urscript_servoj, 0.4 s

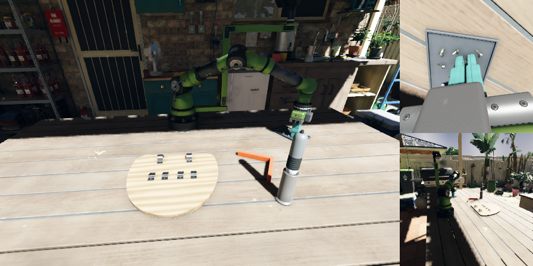R joints -48 61 40 67 -60 76 24, 195 510 15, 0 0 -100, 70 -72 0, 6. Camera 906 29 422, -88 5 -47, 7 100 -2
servoj([-0.8388, 1.0667, 0.7007, 1.1761, -1.0498, 1.3333, 0.4142])
rq_move(239)

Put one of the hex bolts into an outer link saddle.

servoj([-0.8190, 1.0027, 0.7121, 1.1946, -1.0347, 1.3817, 0.3573])
rq_move(246)
